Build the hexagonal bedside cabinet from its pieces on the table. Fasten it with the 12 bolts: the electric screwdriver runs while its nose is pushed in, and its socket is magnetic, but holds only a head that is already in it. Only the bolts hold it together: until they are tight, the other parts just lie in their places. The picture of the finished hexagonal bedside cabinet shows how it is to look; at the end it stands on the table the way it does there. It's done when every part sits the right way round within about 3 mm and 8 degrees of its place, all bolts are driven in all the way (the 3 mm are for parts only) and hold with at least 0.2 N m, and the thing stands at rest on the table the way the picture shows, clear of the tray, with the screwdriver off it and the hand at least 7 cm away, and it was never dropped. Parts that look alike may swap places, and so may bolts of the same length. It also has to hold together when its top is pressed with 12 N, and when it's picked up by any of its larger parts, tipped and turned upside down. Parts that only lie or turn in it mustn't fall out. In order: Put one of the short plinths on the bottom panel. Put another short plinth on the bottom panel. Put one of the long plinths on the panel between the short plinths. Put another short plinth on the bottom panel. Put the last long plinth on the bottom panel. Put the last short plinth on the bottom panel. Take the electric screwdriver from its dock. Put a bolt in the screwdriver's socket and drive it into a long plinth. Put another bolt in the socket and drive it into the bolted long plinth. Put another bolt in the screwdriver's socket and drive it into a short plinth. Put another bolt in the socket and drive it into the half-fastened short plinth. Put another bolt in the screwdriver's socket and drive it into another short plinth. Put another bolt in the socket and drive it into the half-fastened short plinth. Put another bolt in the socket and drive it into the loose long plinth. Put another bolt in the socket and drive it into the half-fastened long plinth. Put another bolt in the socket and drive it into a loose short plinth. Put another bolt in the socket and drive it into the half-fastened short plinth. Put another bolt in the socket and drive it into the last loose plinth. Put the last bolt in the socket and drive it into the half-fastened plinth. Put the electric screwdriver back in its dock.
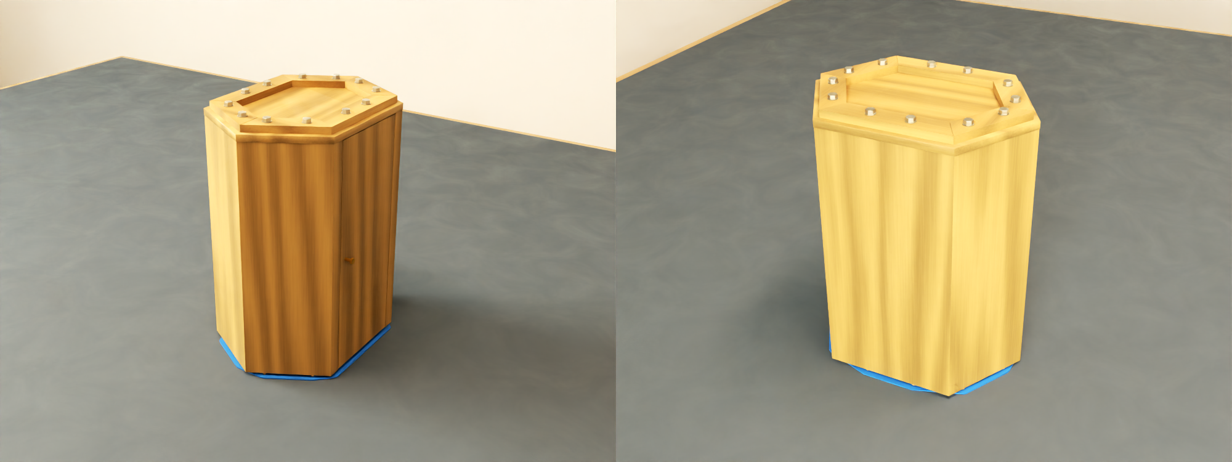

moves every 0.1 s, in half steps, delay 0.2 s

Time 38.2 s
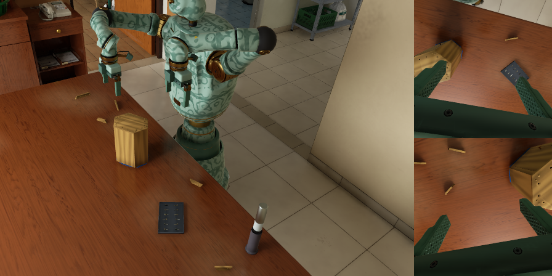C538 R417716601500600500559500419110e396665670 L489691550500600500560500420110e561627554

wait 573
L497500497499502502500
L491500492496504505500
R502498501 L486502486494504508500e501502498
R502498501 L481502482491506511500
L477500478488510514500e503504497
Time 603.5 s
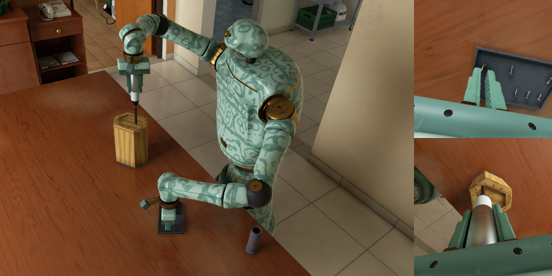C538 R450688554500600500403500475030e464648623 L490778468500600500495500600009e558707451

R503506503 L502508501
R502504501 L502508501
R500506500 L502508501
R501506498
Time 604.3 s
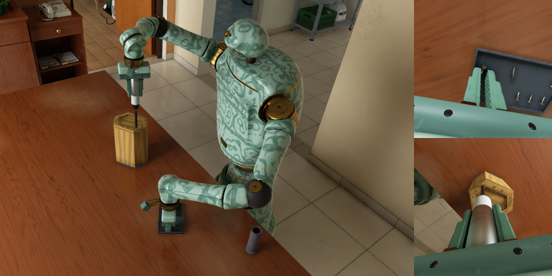C538 R450692554500600500403500475030e462651623 L490780468500600499495501600009e558708451

L502508501501500498497
hold
hold
hold
hold
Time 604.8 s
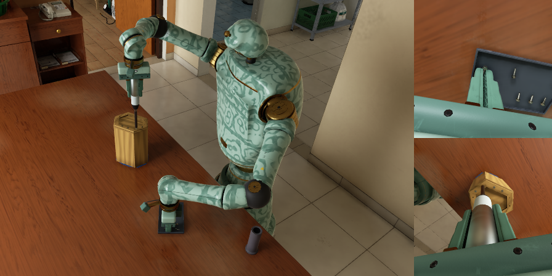C538 R450692554500600500403500475030e462651623 L490781468501600500495500600003e558709451

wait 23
L502500501
R503502500 L502494501
R503506500 L502484501
R503508500 L500468503502500501500
R502508501 L494456510506506502500
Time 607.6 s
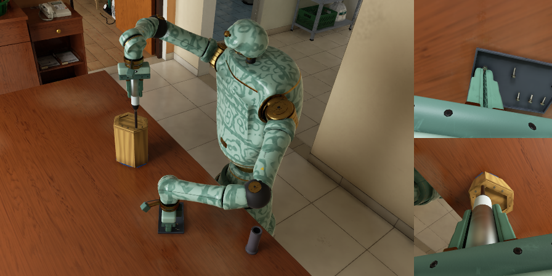C538 R450693554500600500403500475030e462651624 L490781468501600500495500600003e558709451

R502510501 L482450527518518507500
R500510500 L471446544529528512500
R500508500 L462446557540536515500
L459444565543540518500
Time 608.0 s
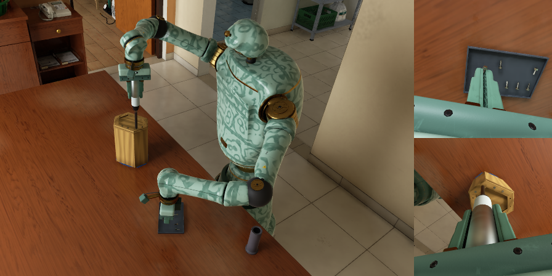C538 R450694554500600500403500475030e462652624 L488772472497600509504492600003e558705450

L456442568544542522500
R500508500 L456442570545542525500
L458446572545538527500
L461448571542536530500
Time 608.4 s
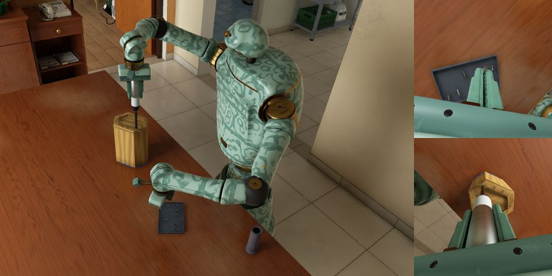C538 R450694554500600500403500475030e462652624 L479760486491591540535465587003e555705451

L463448568541534535500
R500506500 L463446566542532538500
L464444561542530540500
L464442558540526542500
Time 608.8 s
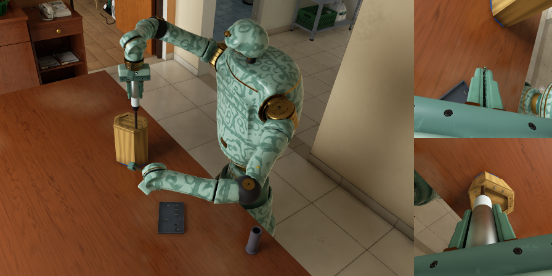C538 R450694554500600500403500475030e462652624 L471748500487572568564454561003e550708455

L462440560541522545500
L460440563541520545500
L458440562539516546500
R500508500 L461440559538512548500
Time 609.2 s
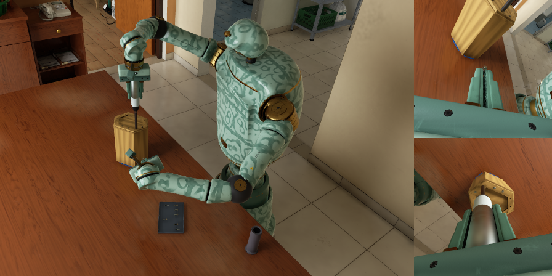C538 R450694554500600500403500475030e462652624 L463736513483544588587464534003e545714460

L465442554538510548500
L469450549535508542500
R502506501 L477464536525504532500
L486478522516502519500
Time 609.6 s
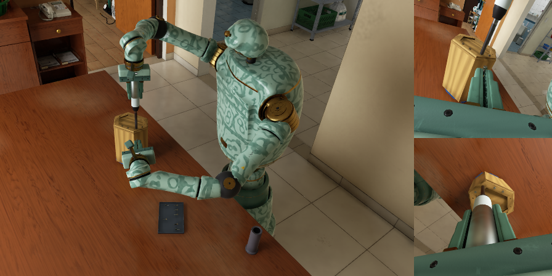C538 R450695554500600500403500475030e462652624 L455724525483512598598489519003e537720470

hold
R501506498 L499496502503500503500
R500508497
hold
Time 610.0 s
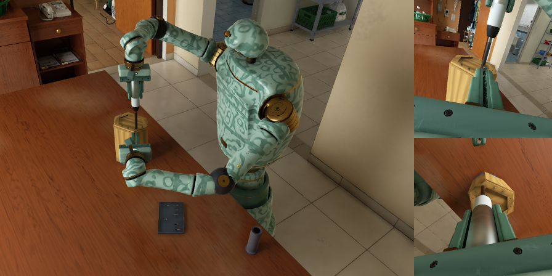C538 R450695554500600500403500475030e462652624 L452720529484500599599499516003e533722476

hold
hold
R500508500
hold
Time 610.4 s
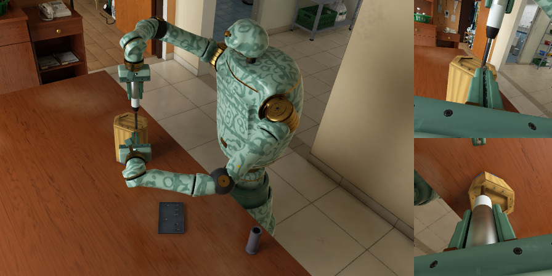C538 R450695554500600500403500475030e462652623 L452720529484499599599499516003e533722476

hold
hold
R502506501
hold
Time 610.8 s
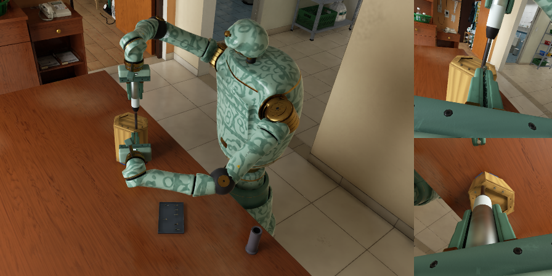C538 R450695554500600500403500475030e462652624 L452720529484500599599499516003e533722476

R500508500
hold
hold
R501508498
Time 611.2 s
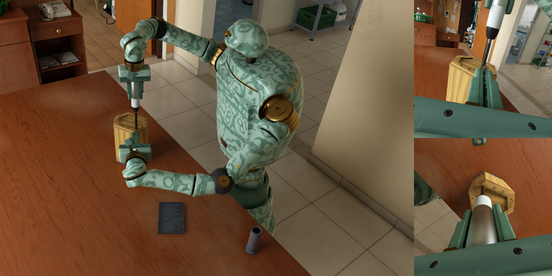C538 R450695554500600500403500475030e462653624 L452720529484500599599499516003e533722476

hold
hold
hold
hold
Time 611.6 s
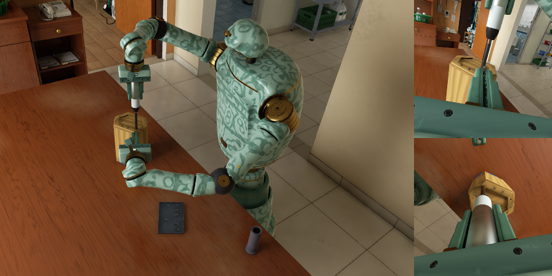C538 R450695554500600500403500475030e462653624 L452720529484500599599499516003e533722476

hold
hold
hold
hold
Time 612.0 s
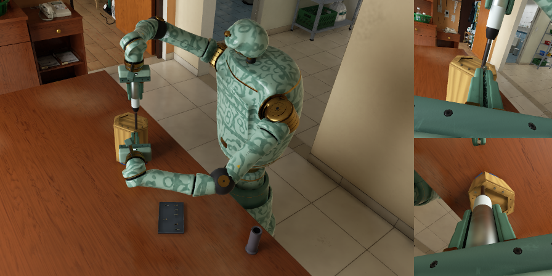C538 R450695554500600500403500475030e462653624 L452720529484500599599499516003e533722476

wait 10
R500500500
R500490500
R503478500
R503464500
R504442501 L502498507
R503428503 L501500514
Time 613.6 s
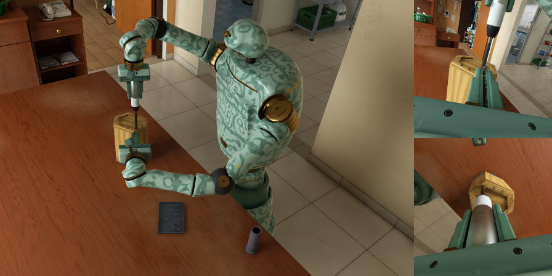C538 R450694554501600500403501475030e462652623 L452720529484500599599499516003e533722476

R499428504 L498500527
R495436506 L493500539
R492454509 L491500548
R488474511 L492502553
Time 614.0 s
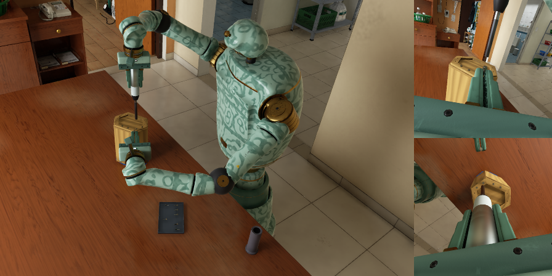C538 R450680554501600500403500475030e466644622 L451720532484499599599499516003e533722477

R491490508 L492504556
R495496503 L491502558
L490500555
L491500550
